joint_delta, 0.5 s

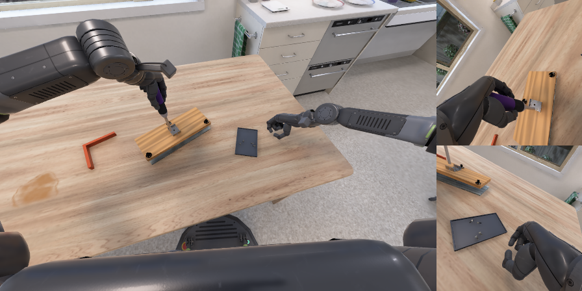R joints 96 65 -119 97 116 -25 -13, 482 -270 35, -13 28 -95, 87 49 2, 2, tips 17 35 106, 18 59 107, 6 43 74, -10 40 66, -22 39 60. L joints 99 47 -84 114 65 -83 57, 501 167 224, -3 10 -99, -99 15 4, 23, tips 15 -26 124, 23 -65 125, 7 -64 125, -10 -43 56, -22 -42 51. Torso joints 246. Base. Head -3 53. Camera 107 -5 560, 53 -4 -84, -6 -100 0

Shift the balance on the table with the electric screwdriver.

R500500500500500500500499t500500500i500500500m500500500r500500499l500500500 L501500500500501499500485t502476492i498515495m499507497r500500500l500500500
